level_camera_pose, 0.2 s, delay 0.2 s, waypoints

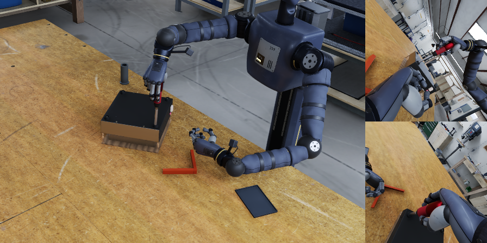R -37 898 1536, -1 100 8, -30 7 -95, 22, tips 15 31 124, 23 68 126, 6 68 125, -10 43 56, -22 42 51. L 138 1020 1511, -12 -17 98, 99 0 12, 3, tips 18 -34 106, 18 -60 108, 6 -43 74, -10 -40 66, -21 -39 60. Base. Camera 1152, 4 55 84, 100 -6 0
R491724634499600508470507405022t500500500i500500500m500500500r500500500l500500500 L535755628488483598599500512003t500500500i500500500m500500500r500500500l500500500 B500500500

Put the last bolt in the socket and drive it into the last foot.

R491726634500600509470509405006t503519494i499487497m500486494r499499501l501499501 Lm500500499l500500499
